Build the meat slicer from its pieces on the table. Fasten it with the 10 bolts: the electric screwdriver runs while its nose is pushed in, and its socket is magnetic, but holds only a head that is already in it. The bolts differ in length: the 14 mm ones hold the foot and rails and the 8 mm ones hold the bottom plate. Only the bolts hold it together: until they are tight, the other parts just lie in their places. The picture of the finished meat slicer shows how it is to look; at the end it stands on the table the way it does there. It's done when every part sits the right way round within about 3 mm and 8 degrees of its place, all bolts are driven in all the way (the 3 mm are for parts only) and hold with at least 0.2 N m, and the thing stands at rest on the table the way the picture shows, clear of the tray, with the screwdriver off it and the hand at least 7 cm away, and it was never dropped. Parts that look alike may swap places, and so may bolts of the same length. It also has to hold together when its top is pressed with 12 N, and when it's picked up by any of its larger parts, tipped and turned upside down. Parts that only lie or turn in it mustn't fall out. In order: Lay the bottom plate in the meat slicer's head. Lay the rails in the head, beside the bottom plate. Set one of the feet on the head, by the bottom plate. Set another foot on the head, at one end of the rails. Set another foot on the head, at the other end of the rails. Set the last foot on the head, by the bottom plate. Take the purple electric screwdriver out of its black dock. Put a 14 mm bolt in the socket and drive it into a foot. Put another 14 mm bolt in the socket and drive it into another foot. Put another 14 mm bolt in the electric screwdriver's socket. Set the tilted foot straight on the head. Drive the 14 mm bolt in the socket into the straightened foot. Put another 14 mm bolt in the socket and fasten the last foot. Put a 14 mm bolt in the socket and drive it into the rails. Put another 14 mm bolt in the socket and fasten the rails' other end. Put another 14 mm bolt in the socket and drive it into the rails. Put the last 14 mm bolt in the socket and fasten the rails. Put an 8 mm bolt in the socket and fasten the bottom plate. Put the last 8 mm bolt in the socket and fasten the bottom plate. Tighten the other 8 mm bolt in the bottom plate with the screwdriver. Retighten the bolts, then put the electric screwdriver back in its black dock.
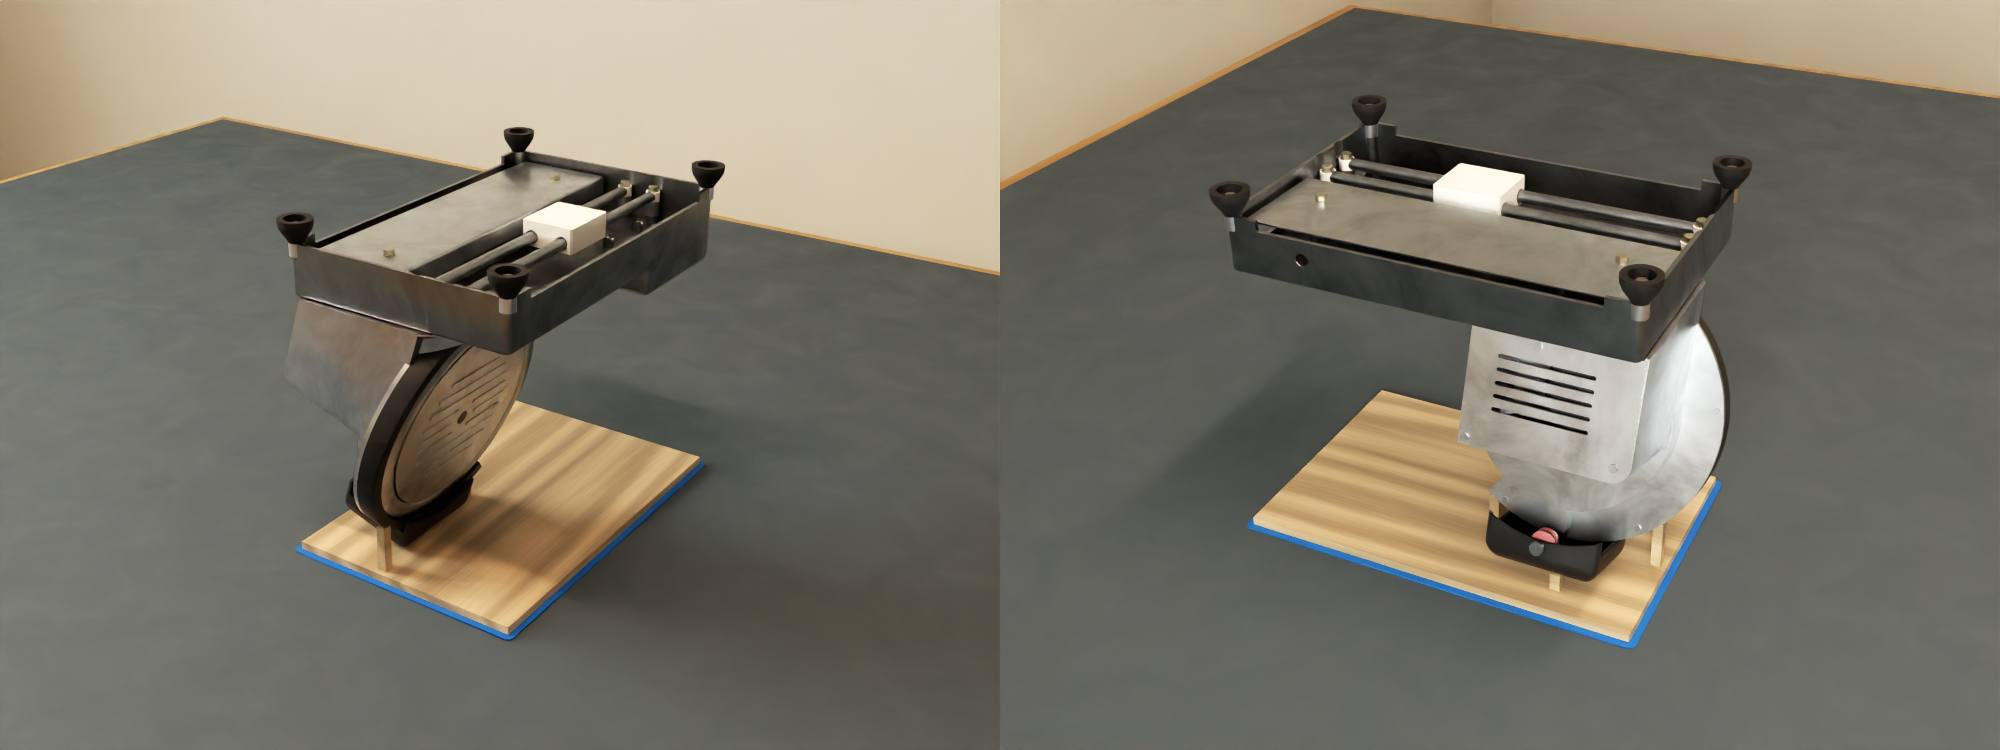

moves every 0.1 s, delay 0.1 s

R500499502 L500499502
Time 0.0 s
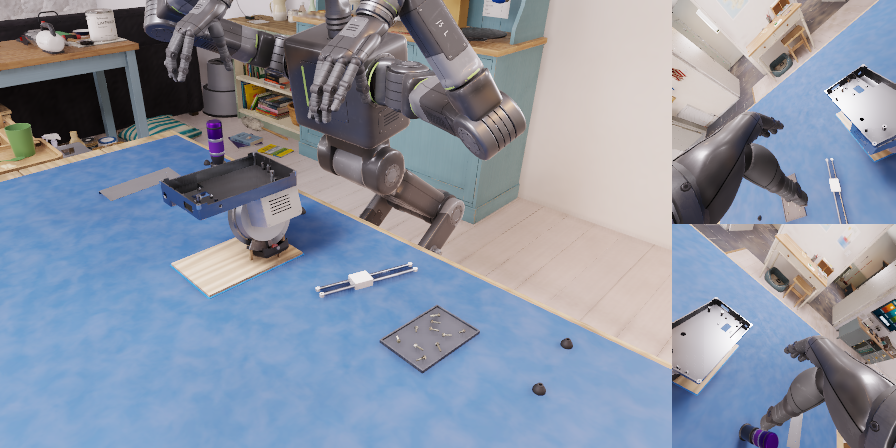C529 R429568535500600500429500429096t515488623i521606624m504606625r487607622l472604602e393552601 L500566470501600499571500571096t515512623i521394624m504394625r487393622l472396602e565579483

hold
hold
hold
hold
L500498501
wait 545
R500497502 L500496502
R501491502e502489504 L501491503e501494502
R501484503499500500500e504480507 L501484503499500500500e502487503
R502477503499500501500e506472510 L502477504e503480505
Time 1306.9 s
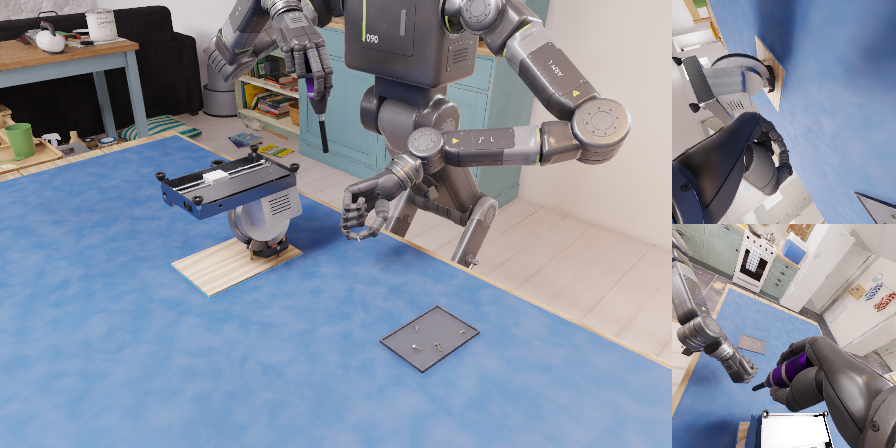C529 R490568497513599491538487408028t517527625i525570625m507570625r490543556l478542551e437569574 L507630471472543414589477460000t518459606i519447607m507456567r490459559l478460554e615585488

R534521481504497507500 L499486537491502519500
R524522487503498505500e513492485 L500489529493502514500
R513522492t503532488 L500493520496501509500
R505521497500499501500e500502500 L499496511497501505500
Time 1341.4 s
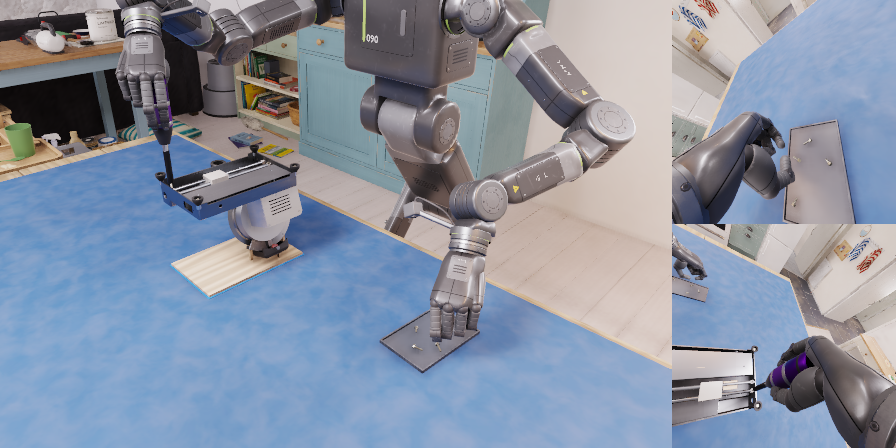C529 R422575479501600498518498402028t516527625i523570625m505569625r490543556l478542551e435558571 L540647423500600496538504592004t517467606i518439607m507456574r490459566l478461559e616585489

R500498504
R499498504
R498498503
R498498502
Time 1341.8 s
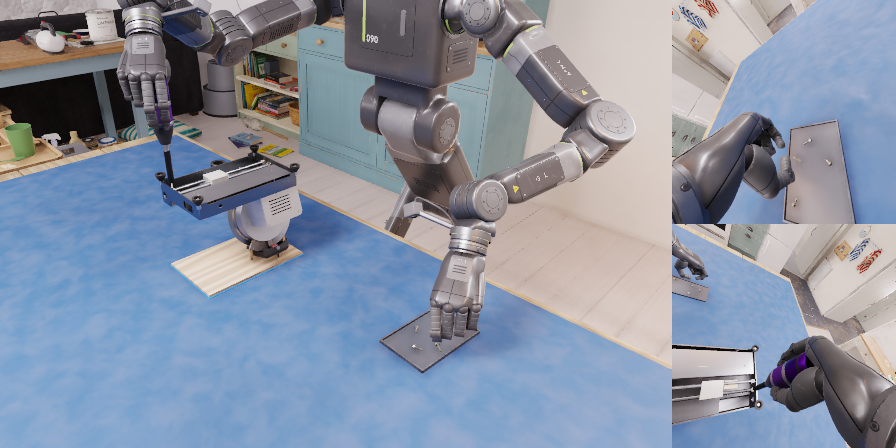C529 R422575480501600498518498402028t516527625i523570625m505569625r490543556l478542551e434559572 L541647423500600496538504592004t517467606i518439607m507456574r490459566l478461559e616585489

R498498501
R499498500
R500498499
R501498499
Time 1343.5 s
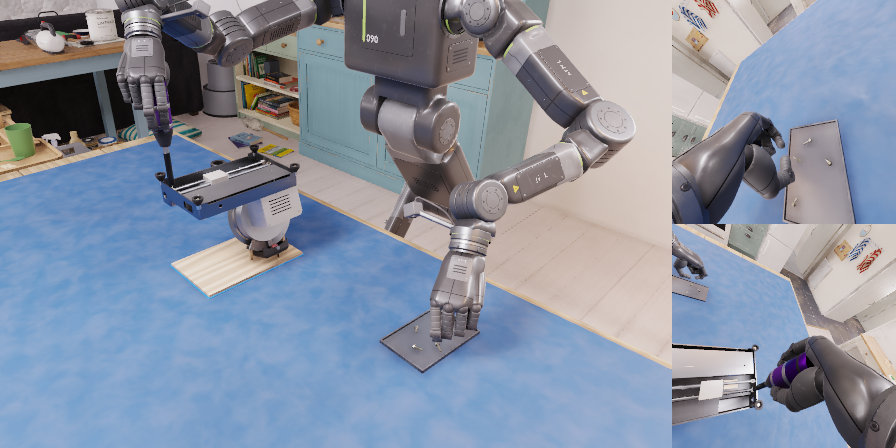C529 R422576480501600498518498402028t516527625i523570625m505569625r490543556l478542551e435559572 L541647423500600496538504592004t517467606i518439607m507456574r490459566l478461559e616585489

hold
hold
hold
hold
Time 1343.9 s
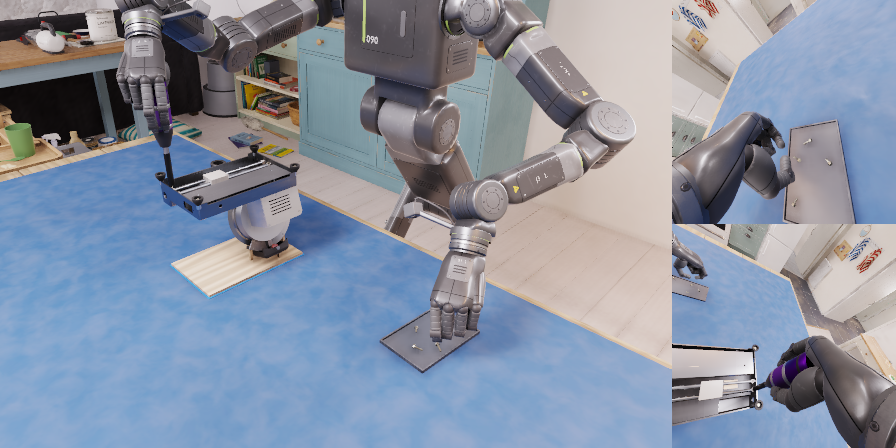C529 R422576480501600498518498402028t516527625i523570625m505569625r490543556l478542551e437562570 L541647423500600496538504592004t517467606i518439607m507456574r490459566l478461559e617586489

R500500502
R500503502
R501505502
R500505502
R500507502
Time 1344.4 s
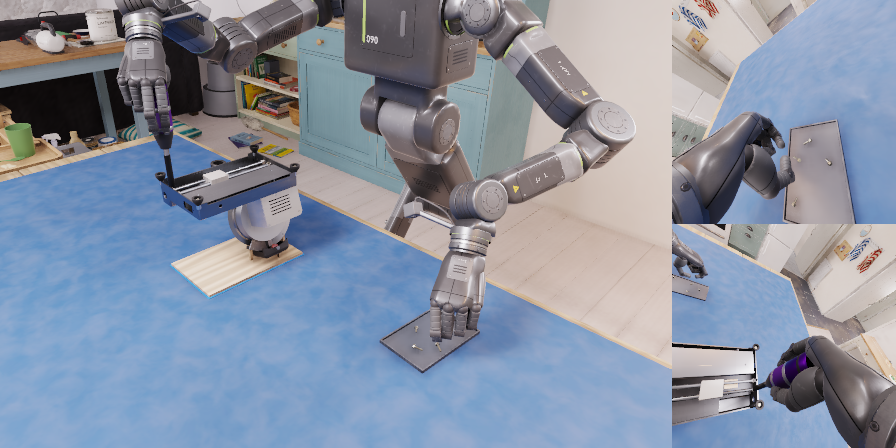C529 R422577480501600498518498402028t516527625i523570625m505569625r490543556l478542551e437563570 L541647423500600496538504592004t517467606i518439607m507456574r490459566l478461559e617586489

R500507502
R500507502
R499507502
R499508502
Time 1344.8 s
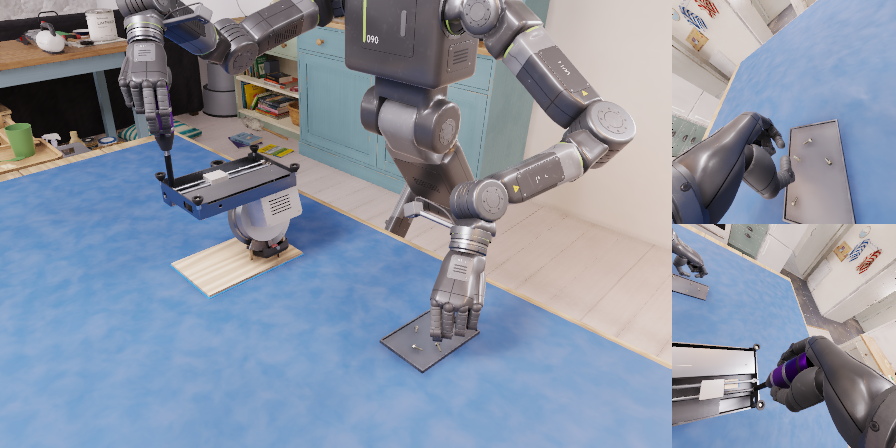C529 R422578480501600497518497402028t516527625i523570625m505569625r490543556l478542551e437563570 L541646423500600496538504592004t517467606i518439607m507456574r490459566l478461559e616586489

Rm501485495
R499508502
R499509501
hold
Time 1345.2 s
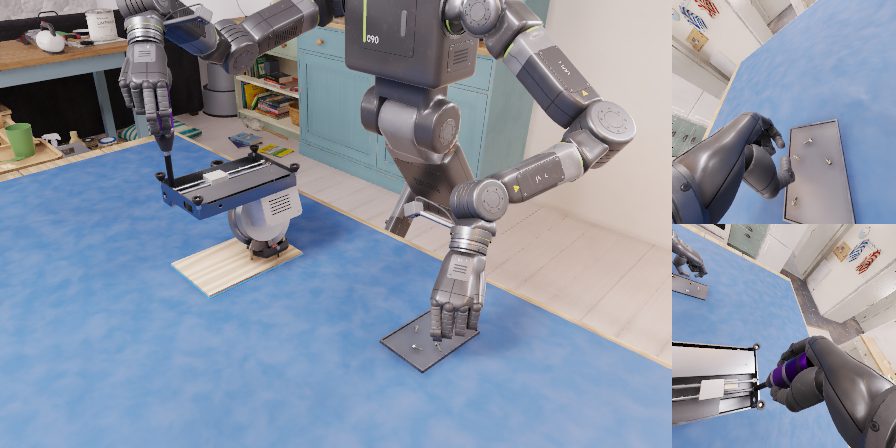C529 R422579480501600497518497402028t516527625i523570625m506569625r490543556l478542551e437564570 L541646423500600496538504592004t517467606i518439607m507456574r490459566l478461559e616586489

hold
R500509502
R499510502
hold
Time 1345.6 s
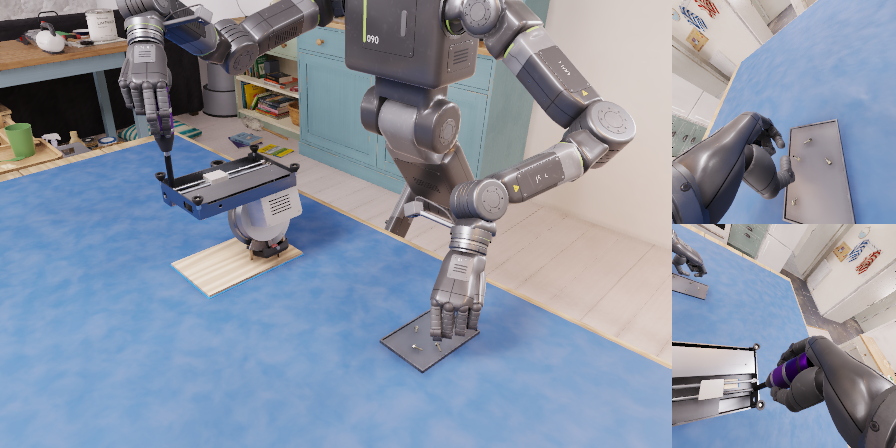C529 R422579480500600497518497402028t516527625i524570625m506570625r490543556l478542551e437564570 L541646423500600496538504592004t517467606i518439607m507456574r490459566l478461559e616586489

hold
hold
Rt503532488
hold
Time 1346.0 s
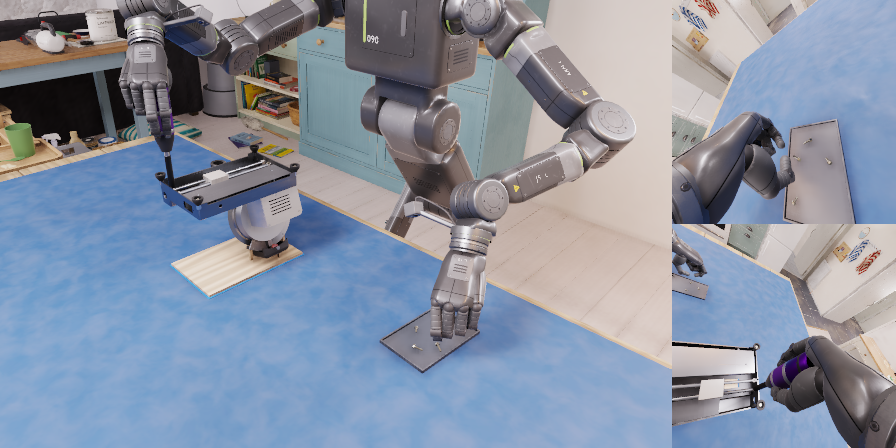C529 R422579480500600497518497402028t516527625i524570625m506570625r490543556l478542551e437564570 L541646423500600496538504592004t517467606i518439607m507456574r490459566l478461559e616586489

hold
R500510502
hold
hold
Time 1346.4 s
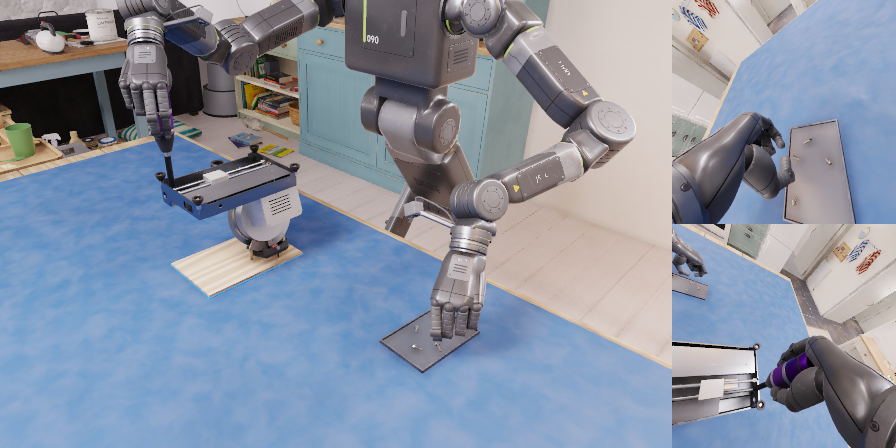C529 R422579480500600497518497402028t516527625i524570625m506570625r490543556l478542551e437564570 L541646423500600496538504592004t517467606i518439607m507456574r490459566l478461559e616586489

R499510501
hold
hold
hold
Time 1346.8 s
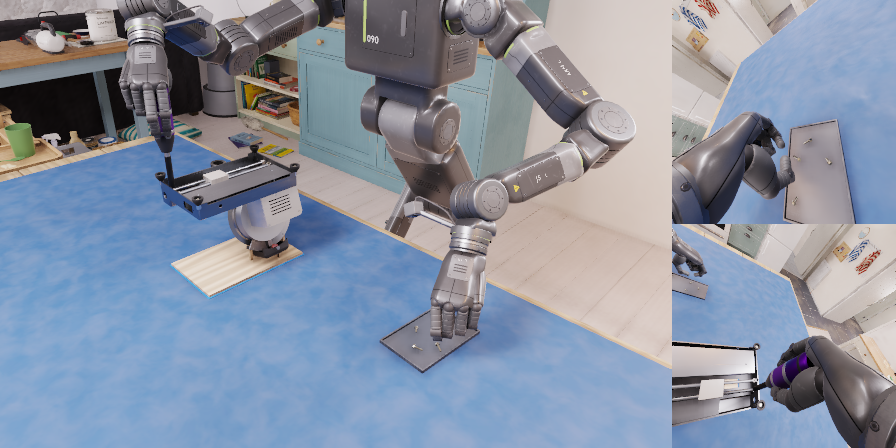C529 R422579480500600497518497402028t516527625i524570625m506569625r490543556l478542551e437564570 L541646423500600496538504592004t517467606i518439607m507456574r490459566l478461559e616586489

R499510502
Rt504532488
hold
hold
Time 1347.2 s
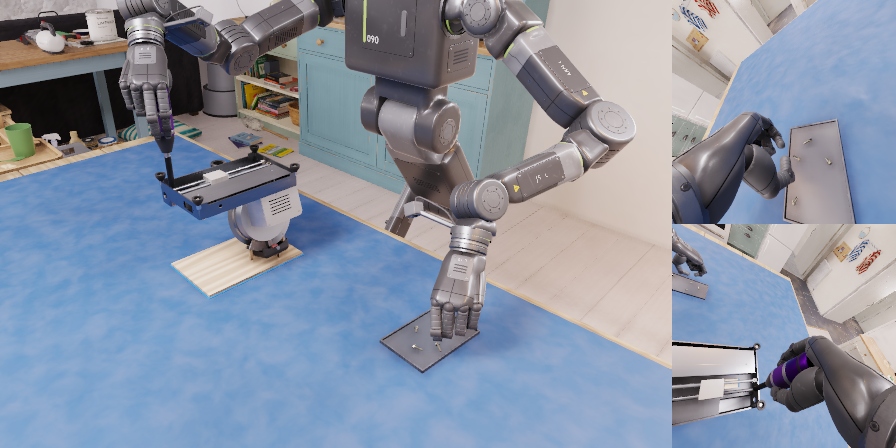C529 R422579480500600497518497402028t516527625i524570625m506569625r490543556l478542551e437564570 L541646423500600496538504592004t517467606i518439607m507456574r490459566l478461559e616586489

hold
hold
R500510502
hold
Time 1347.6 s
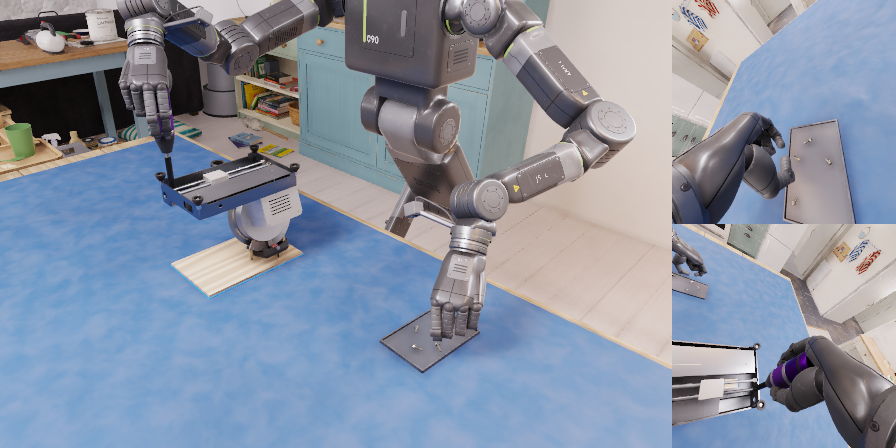C529 R422579480500600497518497402028t517527625i524570625m506569625r490543556l478542551e437564570 L541646423500600496538504592004t517467606i518439607m507456574r490459566l478461559e616586489

R499510502
hold
hold
hold
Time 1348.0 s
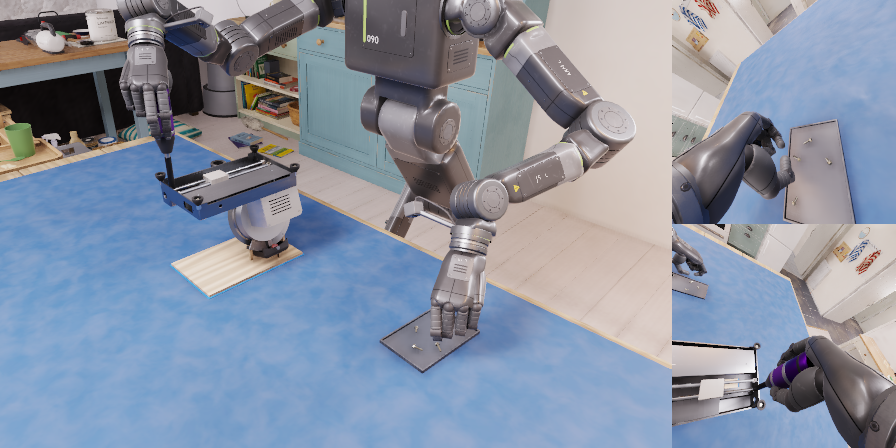C529 R422580480500600497518497402028t517527625i524570625m506569625r490543556l478542551e437564570 L541646423500600496538504592004t517467606i518439607m507456574r490459566l478461559e616586489

R500510502
hold
R499510502
hold
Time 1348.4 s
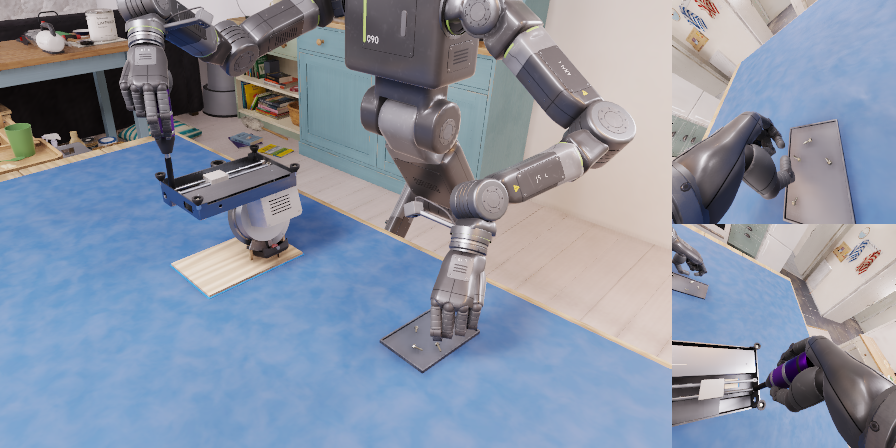C529 R422580480500600497518497402028t517527625i524570625m506569625r490543556l478542551e437565570 L541646423500600496538504592004t517467606i518439607m507456574r490459566l478461559e616586489

hold
R500510502
Rm499484494
R498510502t512532487m499482493
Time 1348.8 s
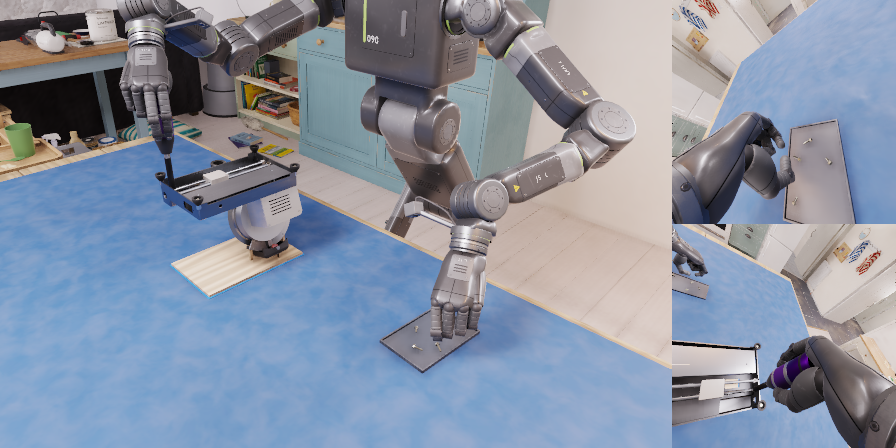C529 R422580480501600497519497402028t510527624i524569624m507571625r490543556l478542551e437565570 L541646423500600496538504592004t517467606i518439607m507456574r490459566l478461559e616586489

hold
Rm500484494
R499511502t505532488
hold
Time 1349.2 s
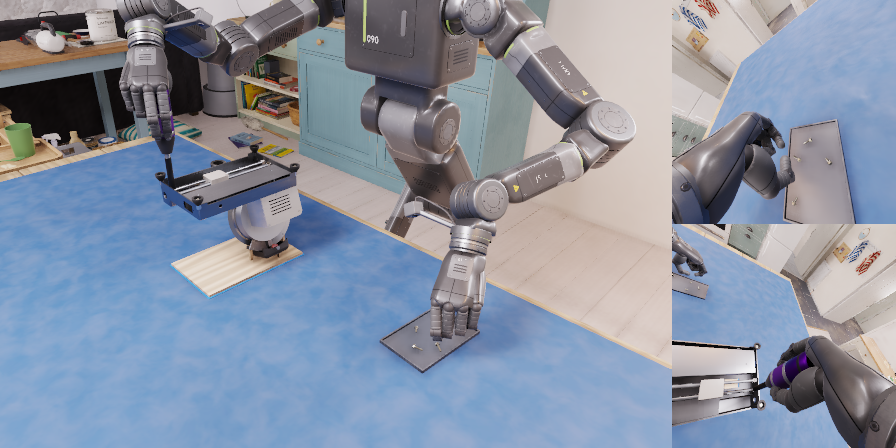C529 R422580480500600497519497402028t517527624i524570625m507570624r490543556l478542551e437565570 L541646423500600496538504592004t517467606i518439607m507456574r490459566l478461559e616586489

hold
hold
Re513512493
hold
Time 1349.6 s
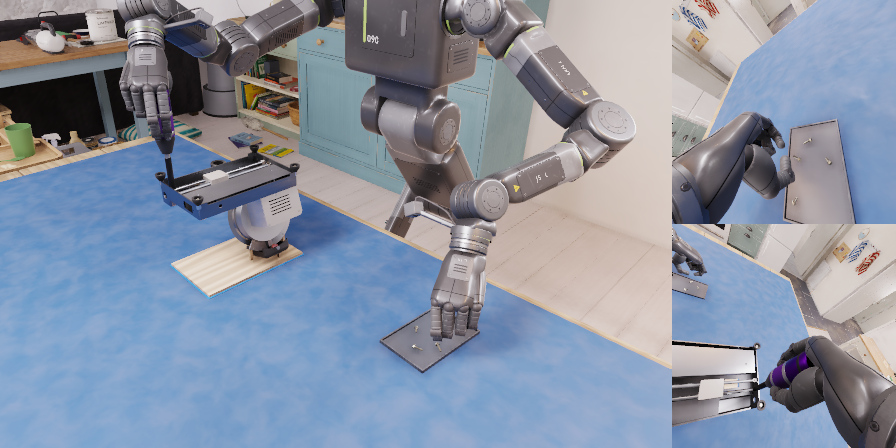C529 R422580480500600496518497402028t517527624i524570625m507570624r490543556l478542551e437565570 L541646423500600496538504592004t517467606i518439607m507456574r490459566l478461559e616586489

hold
hold
hold
hold
hold
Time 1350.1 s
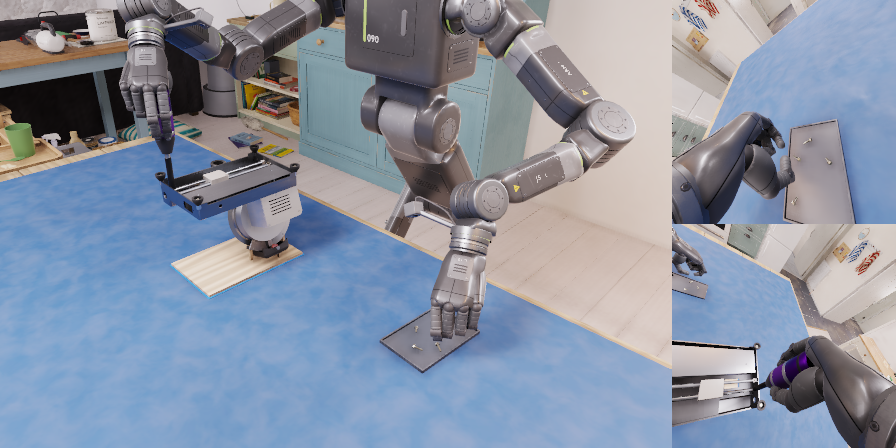C529 R422580480500600496519496402028t517527624i524570625m507569624r490543556l478542551e440566568 L541646423500600496538504592004t517467606i518439607m507456574r490459566l478461559e616585489

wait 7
Rt504529490i498485496m499487496
Rt503521494i498489497m499491497r500500499
R500511502t502516496i498492498m500493498
R500511502501501498500t501512497i499494499m500495499
Rt501510498i499496500m501496500
R500511502502500498500t501509499i500497500m501497500
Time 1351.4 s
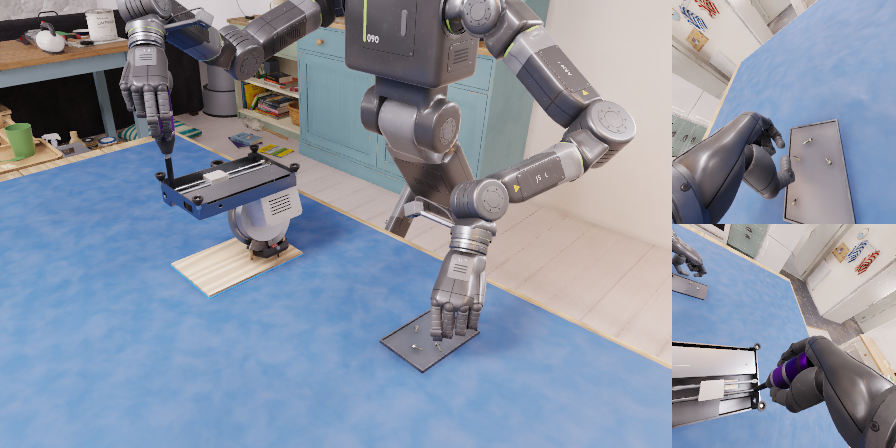C529 R422580480501600496518496402029t517526624i523570625m506570625r490543556l478542551e440567568 L541646423500600496538504592004t517467606i518439607m507456574r490459566l478461559e616585489

R500511502502500498500t500507499i500498500m501498500r500500501
Rt500507499i500499500r500499502l500499501
Rt501506499l500499502
Rr500499502l501499503
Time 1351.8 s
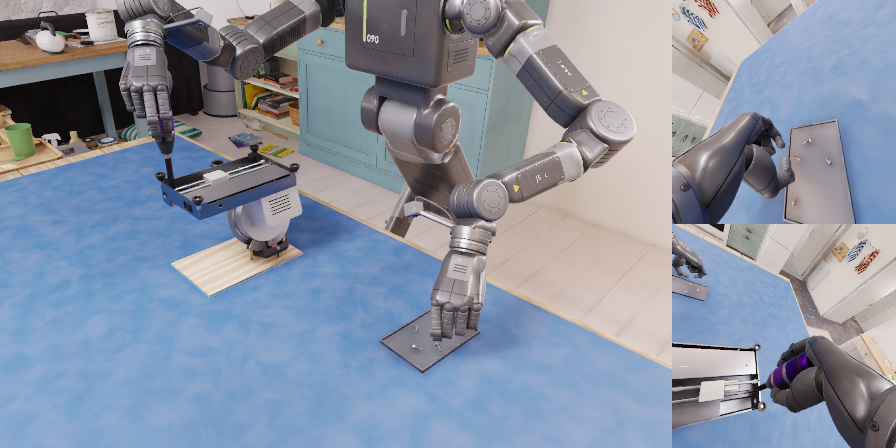C529 R422580480502600496518496402030t515525625i524571625m506570625r490542557l478541551e440566568 L541646423500600496538504592004t517467606i518439607m507456574r490459566l478461559e616585489

Rt501505499m500498500r500499502
Rr500499503l501499502
Ri499500500
Rl500500501
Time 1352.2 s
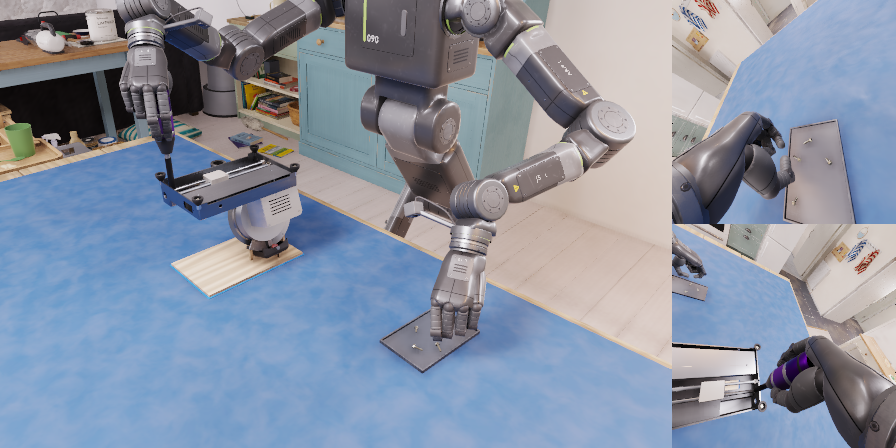C529 R422580480502600496518496402031t515525625i524571625m506571625r490541560l479540554e440567568 L541646423500600496538504592004t517467606i518439607m507456574r490459566l478461559e616585489

Rm500498499r500500501l500500501
Rt501505499
Rt503512497i500496499m500495498r500500501l500500501
Rt504523494i500491498m500490497
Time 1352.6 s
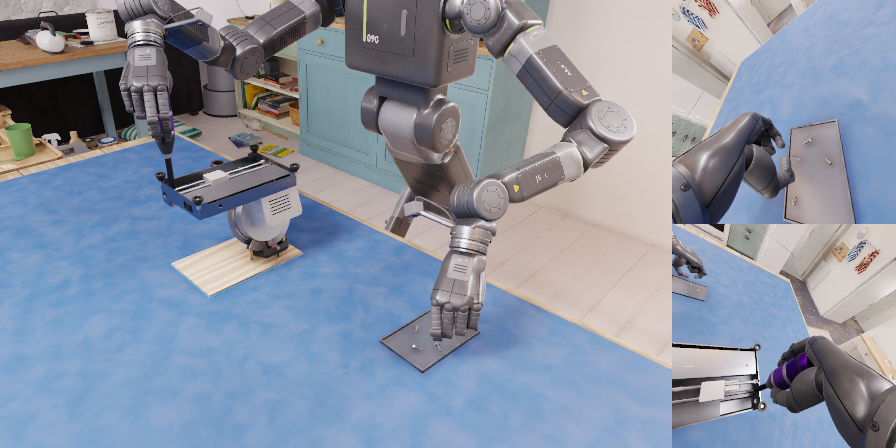C529 R422580480502600496518496402031t515525625i523571625m506571625r490541561l479540555e440567568 L541646423500600496538504592004t517467606i518439607m507456574r490459566l478461559e616585489

Rt505534487i499485496m500485494r500501498l500501498
Rt505535486i498485496m499484494
Rr500500497
R500510502r499501497l500501498
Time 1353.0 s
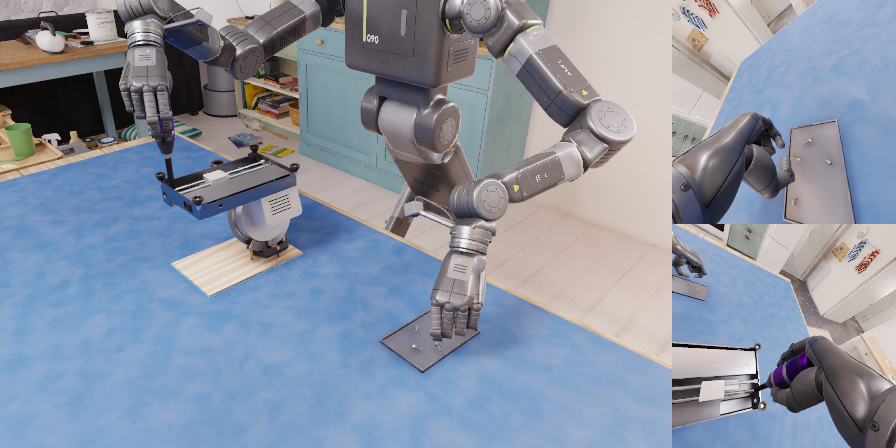C529 R422580480502600497518496402028t516527624i523570625m506570625r490542560l479541554e440567568 L541646423500600496538504592004t517467606i518439607m507456574r490459566l478461559e616585489

hold
Ri499485496r500501498l500501498
hold
hold
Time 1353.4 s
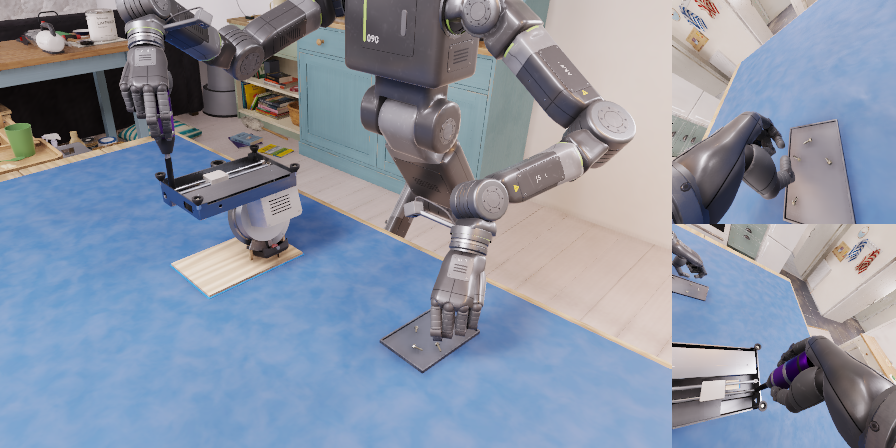C529 R422580480502600497518496402028t516527624i523570625m505570625r490543557l478542552e440566568 L541646423500600496538504592004t517467606i518439607m507456574r490459566l478461559e616585489

Rr500501499
hold
hold
hold
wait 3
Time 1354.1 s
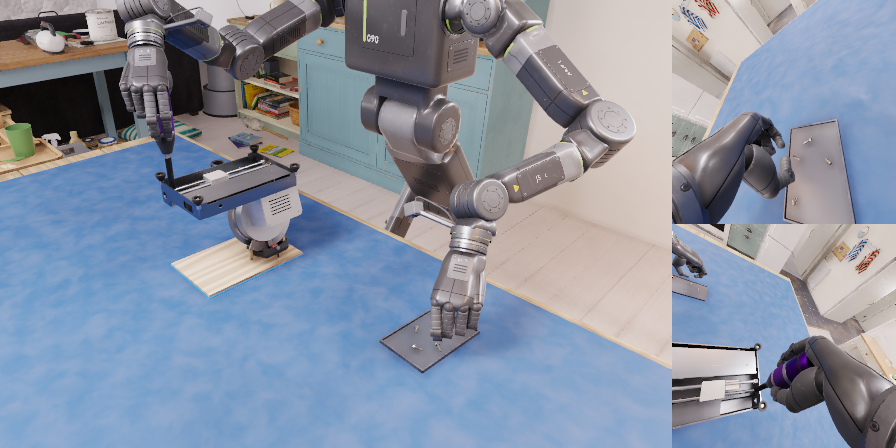C529 R422580480502600497518496402028t516527624i524570625m505570625r490543556l478542551e440566568 L541646423500600496538504592004t517467606i518439607m507456574r490459566l478461559e616585489

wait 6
R500509502
R500507502
R500505502
R500501502
R500495502
R500489502
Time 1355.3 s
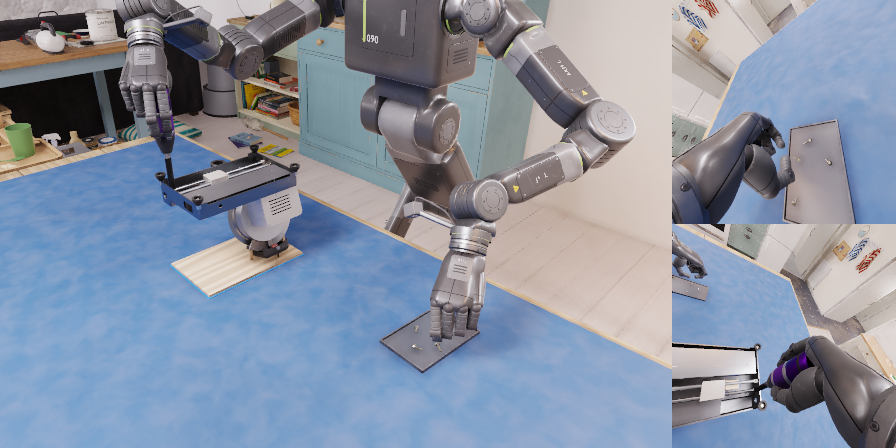C529 R422579480502600497518497402028t516527624i524570625m505570625r490543556l478542551e440566568 L541647423500600496538504592004t517467606i518439607m507456574r490459566l478461559e616586489

R500486502i498484495
R501481502
R502485503
hold
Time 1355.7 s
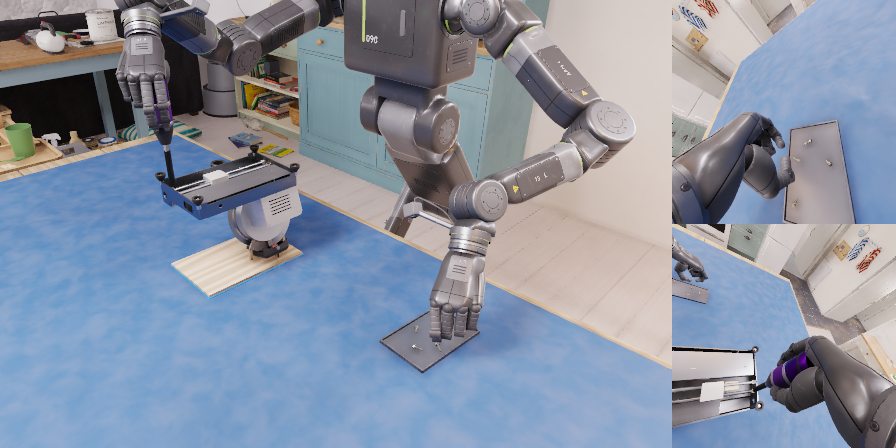C529 R422575480503600498518497402028t517527624i524570625m505570625r490543556l478542551e440563567 L540646423500600496538504592004t517467606i518439607m507456574r490459566l478461559e617585489

Rm501484494
hold
hold
hold
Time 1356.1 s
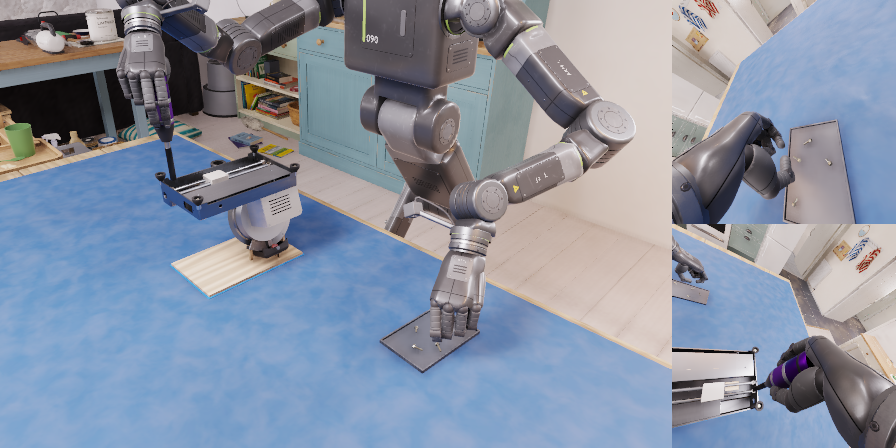C529 R422574480503600498518497402028t517527624i524570625m506570625r490543556l478542551e440563567 L541647423500600496538504592004t517467606i518439607m507456574r490459566l478461559e617585489

hold
hold
hold
Rt503533487
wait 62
Rt502533487
hold
hold
hold
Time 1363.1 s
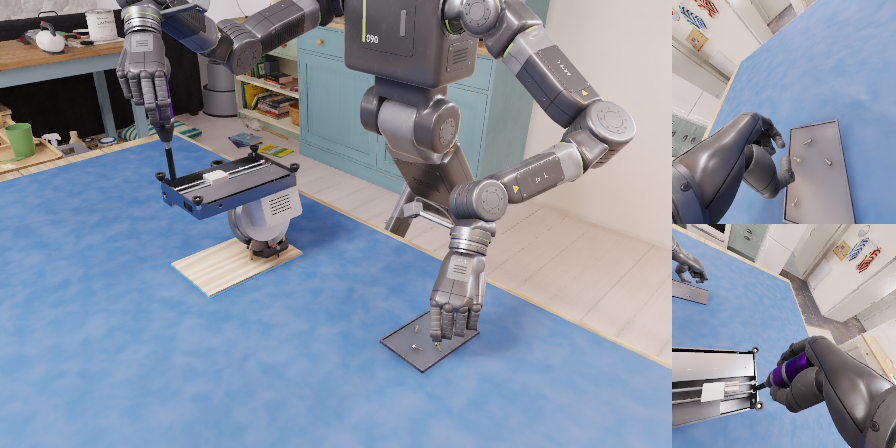C529 R422574480503600498518497402028t517527624i524570625m507570625r490543556l478542551e440563567 L541647423500600496538504592004t517467606i518439607m507456574r490459566l478461559e616585489

Rt503533487
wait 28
Rm499483493
hold
hold
hold
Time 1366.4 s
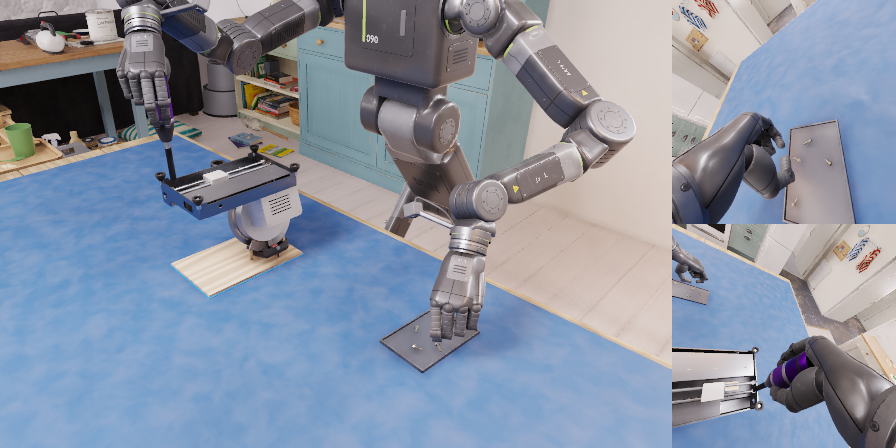C529 R422574480503600498518497402028t517527624i524570625m506570625r490543556l478542551e440563567 L541647423500600496538504592004t517467606i518439607m507456574r490459566l478461559e616585489

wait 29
Rt502532487
hold
hold
hold
hold
hold
hold
hold
hold
hold
hold
L501499501502500499500
L502500502505500498500
R500497501 L503502503509500496500
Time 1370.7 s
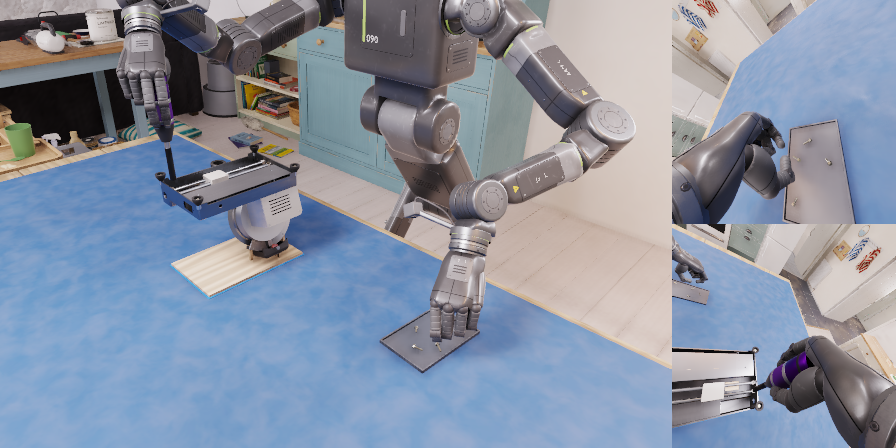C529 R422574480503600498518497402028t517527624i524570625m506570625r490543556l478542551e440563567 L541647423500600497538503592004t517467606i518439607m507456574r490459566l478461559e616585489

L504504505514500494500
L504504505516500493500
L504504505516500494500
L503506505513500495500
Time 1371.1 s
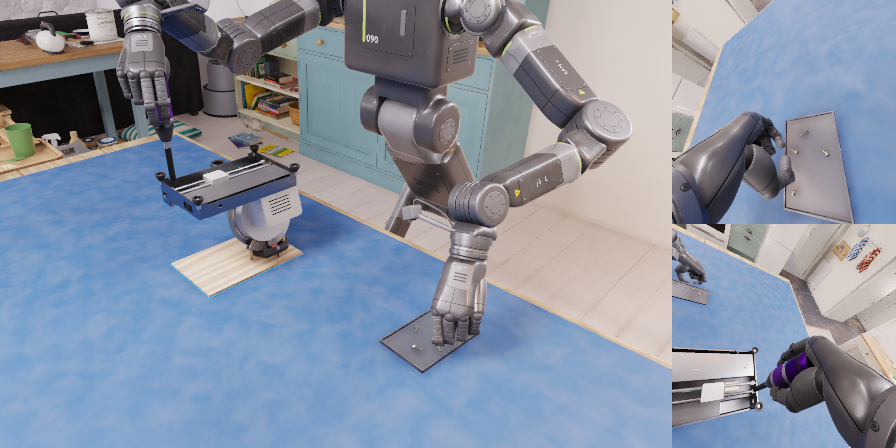C529 R422574480503600498518497402028t517527624i524570625m506570625r490543556l478542551e440562567 L542648425507599514538484591004t517467606i518439607m507456574r490459566l478461559e612584485

L502507504508500497500
L500508504
L500506503
L499505505
